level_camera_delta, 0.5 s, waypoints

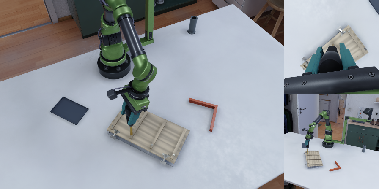R -51 766 460, -26 96 -14, -53 -2 85, 39. Camera 967, 0 81 59, 100 0 0

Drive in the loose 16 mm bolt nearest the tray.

R501508500500500500461
